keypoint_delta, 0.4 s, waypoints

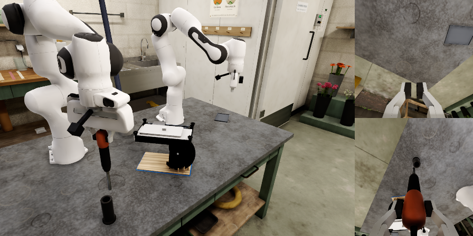R -219 310 551, -1 100 -3, -95 0 30, 34. L 335 349 1219, 0 100 0, 25 0 97, 8. Camera 649, 1 41 91, 100 -2 0

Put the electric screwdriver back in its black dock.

R484518496468500509533500490 L500500500501500504499500496
